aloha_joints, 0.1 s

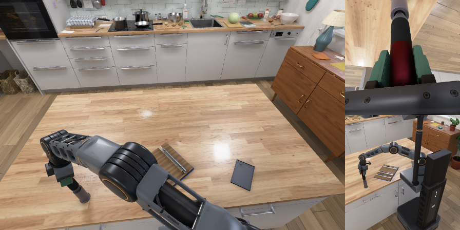R joints -57 59 55 15 60 109, 363 554 206, -13 22 -97, -85 -53 0, 35. Torso joints 555. Base. Camera 23 161 829, 73 -5 -68, -7 -100 0
[-1.003, 1.029, 0.955, 0.263, 1.054, 1.894, 0.37, 0.555, 0.000, 0.000, 0.000]

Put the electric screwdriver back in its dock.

[-1.003, 1.039, 0.960, 0.265, 1.040, 1.889, 0.26, 0.556, 0.000, 0.000, 0.000]
